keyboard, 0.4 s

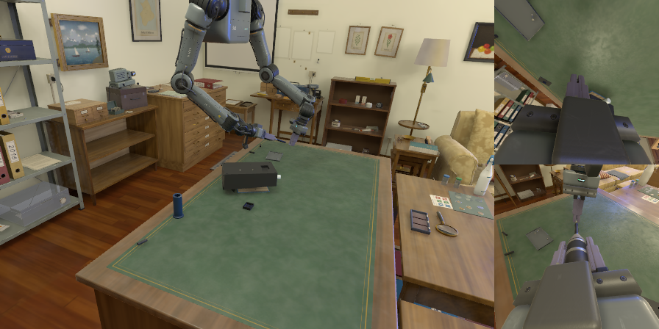R 147 514 1591, 78 38 51, 59 -16 -79, 37. L 292 578 1685, -31 95 -4, 50 13 -86, 2. Base. Camera 750, 2 40 92, 100 -5 0

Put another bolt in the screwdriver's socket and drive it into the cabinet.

R> x10 L> a6 r4 s4 x2
